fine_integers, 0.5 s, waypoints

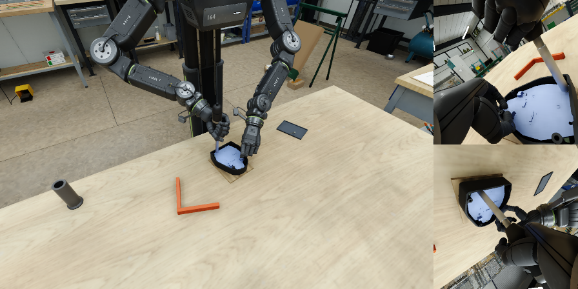R 510 -238 147, 95 -23 -20, 12 89 -43, 0, tips 31 54 86, 17 30 62, 5 30 62, -8 27 60, -19 28 57. L 530 -166 45, 16 -33 -93, -72 60 -34, 0, tips 15 -30 90, 15 -49 92, 5 -37 62, -8 -34 55, -18 -33 50. Base. Camera 947 -495 617, -63 34 -70, 49 87 -1
50992,-23843,14748,-1994,17870,-4998,0,3054,5382,8592,1653,3008,6192,455,3032,6206,-766,2725,5983,-1921,2807,5690,52999,-16648,4546,-12710,27987,-5897,0,1471,-3044,9041,1541,-4856,9160,517,-3655,6222,-799,-3368,5526,-1765,-3292,4990,0,0,0

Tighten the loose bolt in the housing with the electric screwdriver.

50898,-23710,14694,-2411,17821,-4638,0,2758,6336,8041,1642,3616,4222,503,3510,4168,-784,3371,3823,-1977,3402,3786,52966,-16573,3967,-12746,27912,-6022,729,1544,-2245,9337,1533,-4857,9163,559,-3683,6218,-799,-3367,5535,-1740,-3296,4915,-4,2,-1
